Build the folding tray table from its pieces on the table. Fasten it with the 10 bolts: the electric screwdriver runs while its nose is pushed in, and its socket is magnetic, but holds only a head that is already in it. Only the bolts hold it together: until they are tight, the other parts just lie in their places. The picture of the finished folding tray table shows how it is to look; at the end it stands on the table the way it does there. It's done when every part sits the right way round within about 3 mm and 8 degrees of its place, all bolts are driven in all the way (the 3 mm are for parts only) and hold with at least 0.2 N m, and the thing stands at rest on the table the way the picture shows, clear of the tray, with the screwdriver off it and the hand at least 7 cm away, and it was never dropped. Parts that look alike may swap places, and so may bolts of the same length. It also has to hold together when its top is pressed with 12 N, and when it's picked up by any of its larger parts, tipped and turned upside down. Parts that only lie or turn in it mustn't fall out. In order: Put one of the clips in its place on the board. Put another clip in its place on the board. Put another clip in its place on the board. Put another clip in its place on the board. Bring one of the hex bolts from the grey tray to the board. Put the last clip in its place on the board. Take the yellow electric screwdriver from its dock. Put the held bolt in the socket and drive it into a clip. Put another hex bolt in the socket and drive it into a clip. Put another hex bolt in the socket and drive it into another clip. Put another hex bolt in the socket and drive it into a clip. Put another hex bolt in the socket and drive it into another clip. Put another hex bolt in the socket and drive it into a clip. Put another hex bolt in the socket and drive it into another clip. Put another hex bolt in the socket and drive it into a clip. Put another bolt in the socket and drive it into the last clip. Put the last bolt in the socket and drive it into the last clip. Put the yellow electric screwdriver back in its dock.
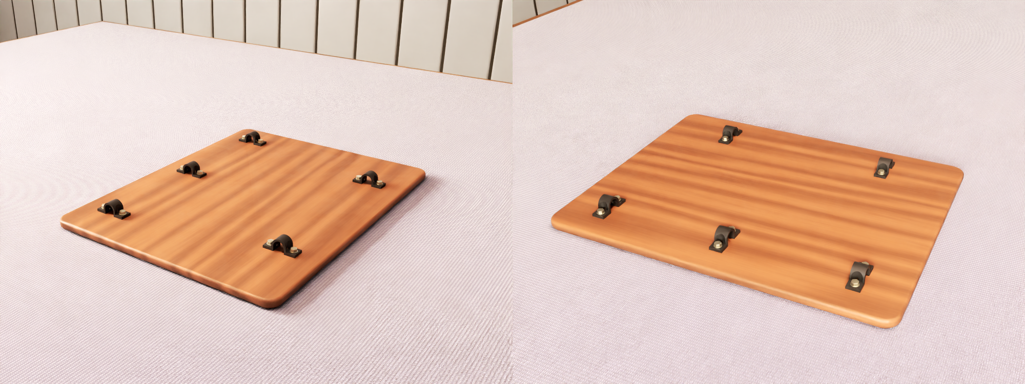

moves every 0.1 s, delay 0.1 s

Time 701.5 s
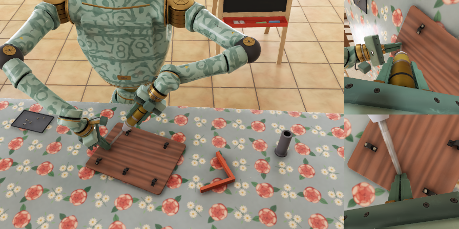C544 R437746459545588512526500403001e361662489 L462717466436575482577562485037e565664499

hold
hold
L497501500
L497502500
L497502500
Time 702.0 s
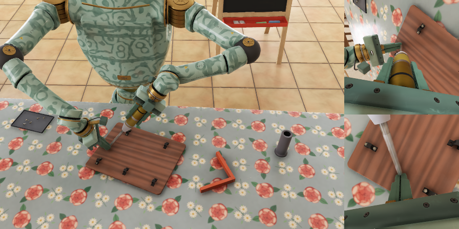C544 R437746459545588512526499403001e361662489 L462717466437575482577562486037e564664499

L497502500
L498501500
L499499501
L500498501
hold
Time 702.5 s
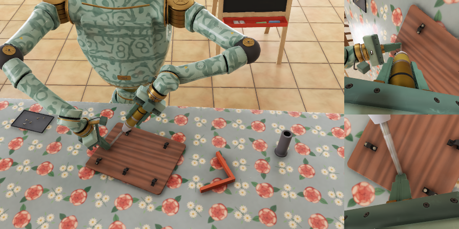C544 R437746459545588512526499403000e361662489 L462717466437575481578561486037e564664499

hold
hold
hold
R501504502
hold
hold
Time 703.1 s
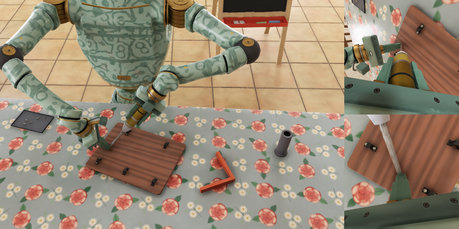C544 R437746459545588512526499403000e361662489 L462717466438576482578561486037e564664498

hold
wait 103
R500503502
R500500500 L500499500500500500500
hold
hold
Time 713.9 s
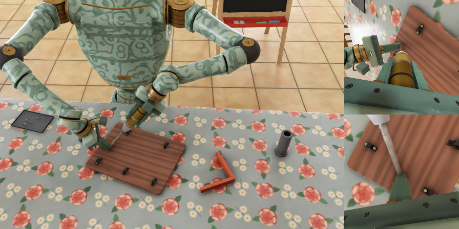C544 R437746459545588512526500403000e361663489 L462717466438576483578561486037e564664498

hold
hold
hold
hold
hold
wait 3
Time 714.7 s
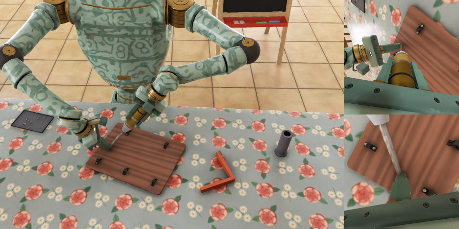C544 R437746459545588512526500403000e361663489 L462717466438576482578561486037e564664498

hold
hold
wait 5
R500500502 L500498501499500501500
L499497501499500502500
R500499502
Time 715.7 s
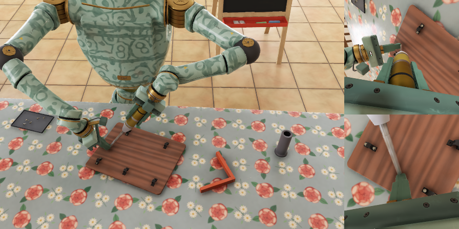C544 R437746459545588512526500403000e361662489 L462717466438576482578561486037e564664498

R500498501499500500514
R501498500499500500509
R501499500
R501499500500501499497 L500500501
R500499500 L500499501
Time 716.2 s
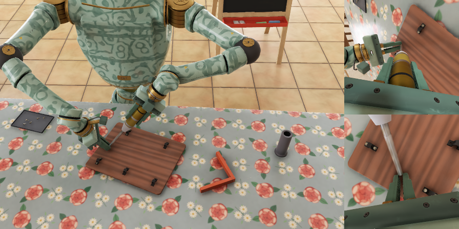C544 R437746459545589511526499404008e361662489 L462717466437575482577562485037e564664499

R500497501500500500508
R499495500
R496490499 L502497501
R492485498500499500500 L503494501
R488481498498496500500 L505489500501500498500
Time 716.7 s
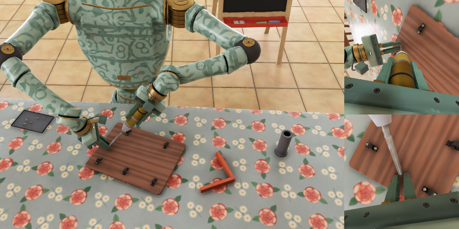C544 R436744459545588511526499403010e359661490 L462717466436575482577562486037e565664499

R483479497496491500500 L506486495501500495500
R477479496491482500500 L503481485503500489500
R473481497487473499500 L499479475505500483500
R469485497484466500500 L495478467506500479500
R467488499482461500503 L492480462506500476500
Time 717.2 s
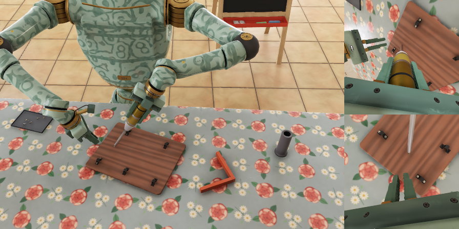C544 R428735457543590511544490411010e351656494 L464710462446583485584553487037e559656493

R466490501482459500500 L490481460506500474500
R465492503483459501496e479499514 L489483460506500475500
R466494506484459501500 L489490464505500479500
R467494509484459501500 L491499470503500484500
R467496512485459502500 L494506481501500490500
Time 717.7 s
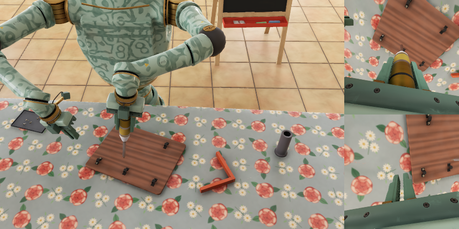C544 R410729457535593509590469470009e339657501 L459702442487599497599513491037e527640477

R468497514486458502500 L497510491
R470498517487457502500 L499508497
R471498519488458502500 L500504499
R472499521489458503500
R473501522489457503500
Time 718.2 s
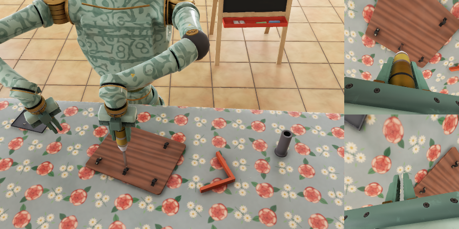C544 R391727466525597507579475556009e327659513 L457706434499600499600501491037e517642475

R475503523490457503500e484501523
R475503524491457503500 L500498501500499499500
R476503526492456503500
R477504527493456503500 L500498501500500500500
R478504526494457504500
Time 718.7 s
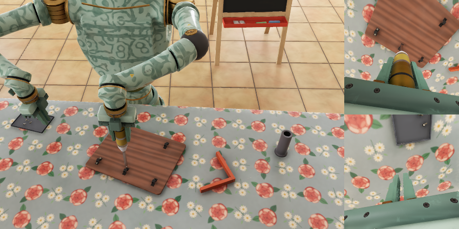C544 R377729478515599504513494599009e319660526 L457706434500600500600500492037e516642475

R479505527494457504500
R480507527495456504500
R480508528496456504500
R480510527497458504500
R482512526497463504500
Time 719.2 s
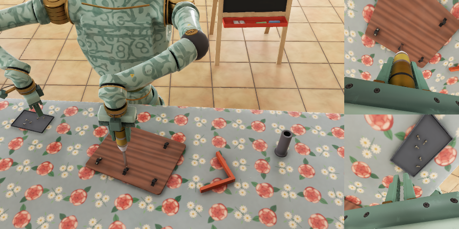C544 R366732492506600502437502578009e313661541 L457706434499600500600501491037e517642475

R485516523498472503500
R487519519499481502500
R491521513500491501500
R496520507500497501500
R499515503
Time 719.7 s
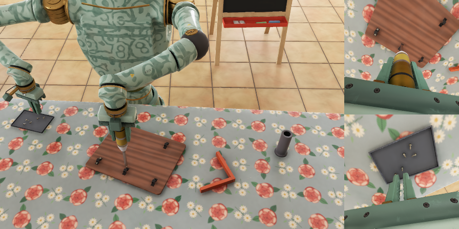C544 R358742503501600500409501542009e310662552 L457706434499600500600501491037e517642475

R500510502
R500504501
hold
hold
hold
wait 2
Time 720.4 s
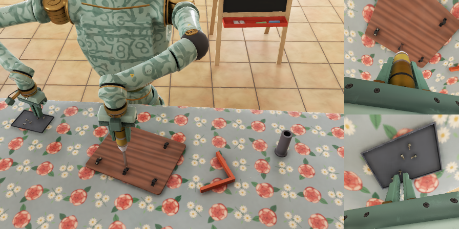C544 R358747504500600500409500542009e311663551 L457706434499600500600501491037e517642475

hold
hold
hold
hold
hold
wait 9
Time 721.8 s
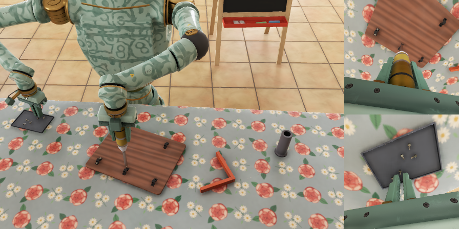C544 R358746504500600500409500542009e311663551 L457706434499600500600501491037e517642475

hold
hold
hold
hold
hold
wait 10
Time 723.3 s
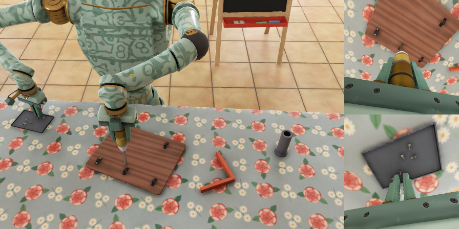C544 R358746504500600500409500542009e311663551 L457706434499600500600501491037e517642475

hold
hold
hold
hold
hold
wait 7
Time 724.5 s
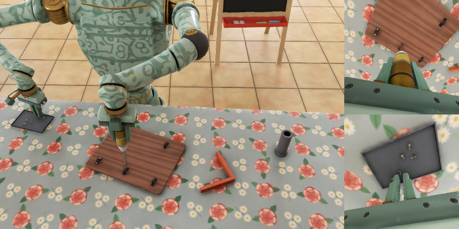C544 R358746504500600500409500542009e311663551 L457706434499600500600501491037e517642475

hold
hold
hold
hold
hold
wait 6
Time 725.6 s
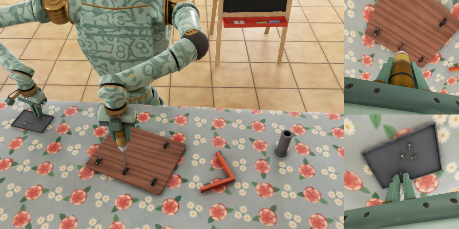C544 R358746504500600500409500542009e311663551 L457706434499600500600501491037e517642475

hold
hold
hold
hold
hold
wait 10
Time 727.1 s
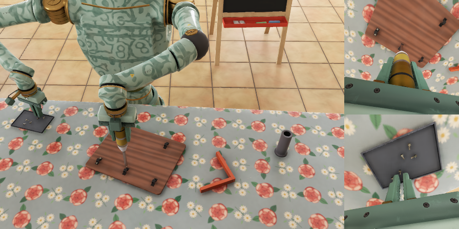C544 R358746504500600500409500542009e311663551 L457706434499600500600501491037e517642475

hold
hold
hold
hold
hold
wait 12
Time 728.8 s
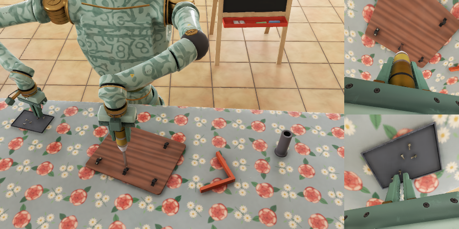C544 R358746504500600500409500542009e311663551 L457706434499600500600501491037e517642475

hold
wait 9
L501499501
L501501500
L501503500
L501503500
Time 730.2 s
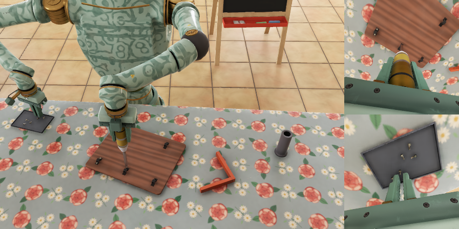C544 R358746504500600500409500542009e311663551 L457707434499600500600501491037e517643475

L501501500
R500500501 L500500500
R500501501 L500499501
R500502501 L500499501
R500503501
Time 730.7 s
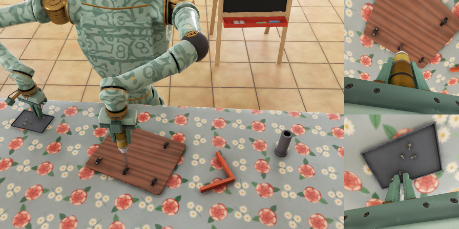C544 R358747504500600500409500542009e311663551 L457708434499600500600501491037e517644475

R500504500
R500504500 L500499501
R500503501
R500502501 L500499501
L500499501
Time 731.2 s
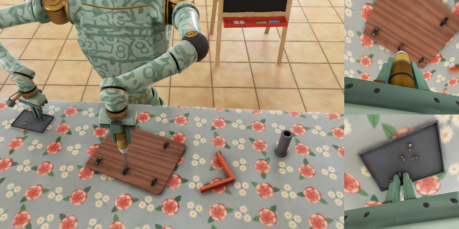C544 R358749504500600500409500542009e311664551 L457708434499600500600501491037e517644475

L500500501
hold
hold
hold
hold
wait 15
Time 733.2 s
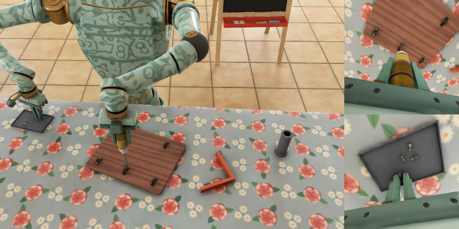C544 R358749504500600500409500542009e311664551 L457709434499600500600501491037e517644475

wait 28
R501500501500500500491
hold
hold
hold
hold
L500499501
L500500501
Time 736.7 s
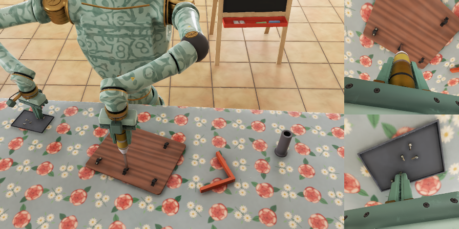C544 R358749504500600500409500542001e311664550 L457709434499600500600501491037e517644475

hold
L501500500
hold
L500499501
hold
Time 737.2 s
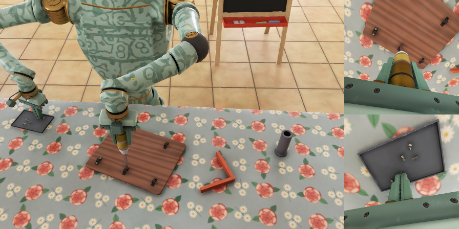C544 R358749504500600500409500542001e311664550 L457710434499600500600501491037e517645475

hold
hold
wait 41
R500498500 L500500501
R500494500 L500501501
R502487499499498499500 L500502501
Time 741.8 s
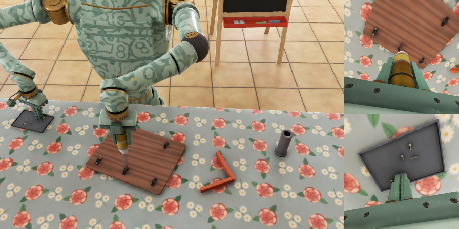C544 R358749504500600500409500542001e311664550 L457710434499600499600500491037e517644475

R507478498499496498500 L500503500
R517473494498490497500 L501503500
R529471490496483494500 L501503501
R539474486493477492500e503497483 L501503501
R546480483491473491500
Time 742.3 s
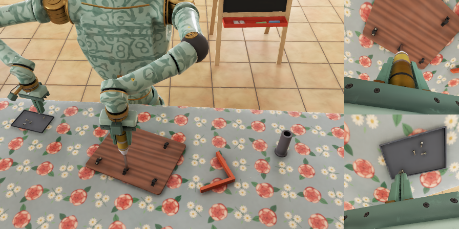C544 R365738501505600496404506528001e311662550 L457710434499600499600501491037e517645475

R550486481490472491500
R551489481489472491500
R552492482487472492500
R553494481486472493500
R554496481485473493500
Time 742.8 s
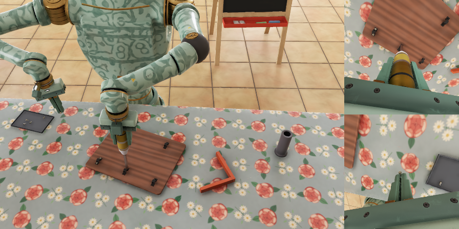C544 R388730493523596486404520480001e315665534 L457710434499600499600501491037e517645475

R553498480484474493500
R552499481482474494500
R552500481481474495500
R552504481482477496500
R551508481484481496500
